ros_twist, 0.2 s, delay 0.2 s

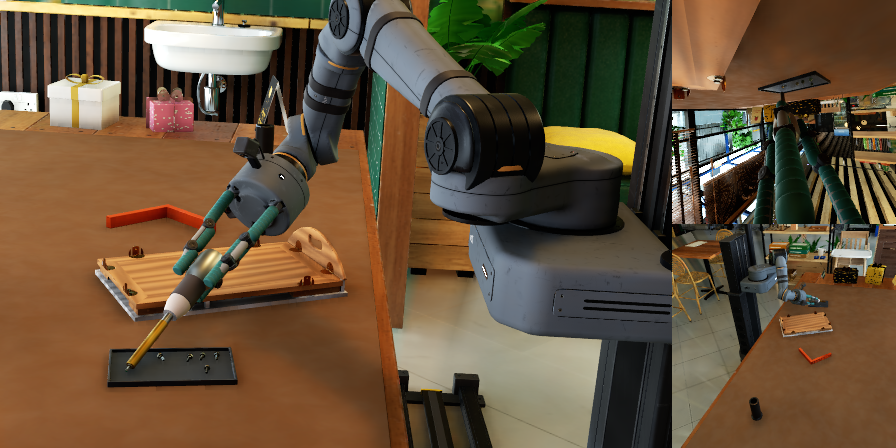R 494 -32 83, 43 77 -47, -82 12 -56, 37. Base. Camera 337 1227 528, -1 -96 -28, -100 -1 6

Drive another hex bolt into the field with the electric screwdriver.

twist: {linear: {x: 0.021, y: -0.043, z: 0.083}, angular: {x: -0.18, y: 0.11, z: 0.00}}
gripper: {position: 0.020}
cmd_vel: {linear: {x: 0.000, y: 0.000}, angular: {z: 0.00}}
